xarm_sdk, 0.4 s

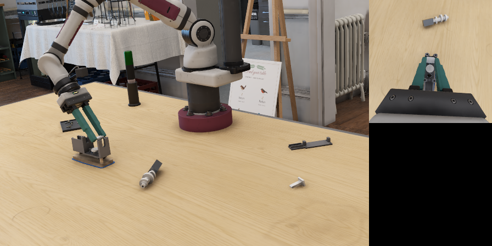R 396 1 80, -8 63 -78, 99 13 0, 20. Camera 1064 1154 505, -62 -73 -30, -74 66 -9
arm.set_servo_cartesian([396.4, 0.9, 79.9, 179.7, -39.1, 97.9])
arm.set_gripper_position(217)

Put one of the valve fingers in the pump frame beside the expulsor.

arm.set_servo_cartesian([396.8, 3.1, 76.0, 179.7, -39.6, 97.9])
arm.set_gripper_position(0)
